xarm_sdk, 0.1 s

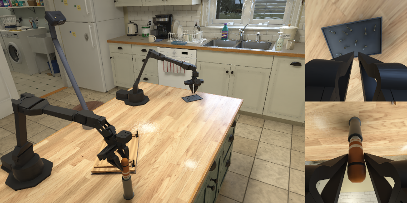R 576 -338 168, 48 -1 -88, 2 100 0, 31. L 473 687 63, 1 1 -100, 78 63 2, 8. Camera 1051 -849 784, -48 76 -44, 86 51 -5
right.set_servo_cartesian([576.3, -338.2, 168.3, 180.0, 28.8, 179.0])
right.set_gripper_position(400)
left.set_servo_cartesian([472.8, 687.2, 62.7, 179.1, -0.1, 128.9])
left.set_gripper_position(102)

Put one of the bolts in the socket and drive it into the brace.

right.set_servo_cartesian([576.3, -338.2, 168.3, 180.0, 29.0, 179.1])
right.set_gripper_position(342)
left.set_servo_cartesian([471.5, 689.8, 49.6, 178.4, -0.1, 123.7])
left.set_gripper_position(104)
